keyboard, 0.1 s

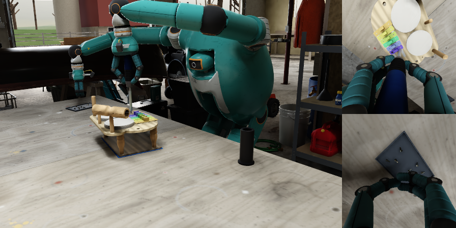R -485 332 1592, 2 100 -3, 19 -3 -98, 0, tips 0 -5 128, 12 3 129, -12 4 130. L -151 164 1062, 6 100 0, -99 5 14, 17, tips 0 17 145, 12 -17 146, -12 -16 147. Base. Camera 383, -1 26 96, 100 3 0

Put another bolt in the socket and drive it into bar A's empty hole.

R> a1 f3 w2 e2 L> x15
